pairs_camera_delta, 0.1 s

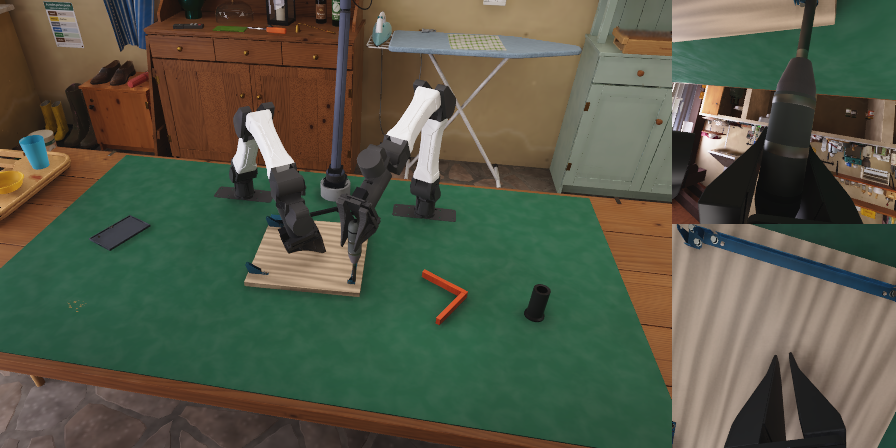R -38 67 1422, 25 73 63, 34 55 -76, 12. L 34 51 1248, -48 83 -28, 83 32 -46, 35. Camera 916, 0 -82 -58

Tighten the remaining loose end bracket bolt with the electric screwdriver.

R: position x=+0 y=+5 z=+3 rotation rx=-0.2 ry=-0.1 rz=+0.1 grip=+1 | L: rotation rx=-0.1 ry=+0.0 rz=+0.0 grip=-10
